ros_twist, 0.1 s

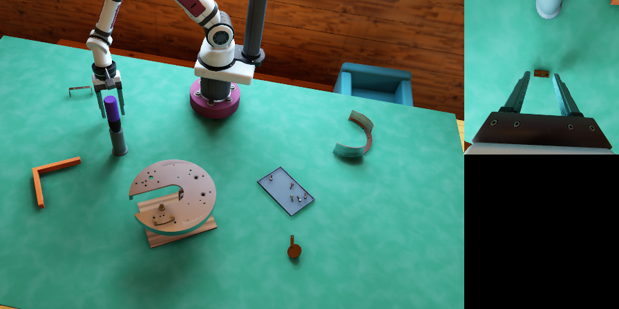R 160 -298 29, 15 8 -98, 46 -89 0, 48. Camera 1067 175 1042, -63 -6 -77, -18 98 7

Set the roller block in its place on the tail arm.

twist: {linear: {x: 0.000, y: 0.004, z: -0.039}, angular: {x: 0.00, y: 0.00, z: 0.00}}
gripper: {position: 0.048}
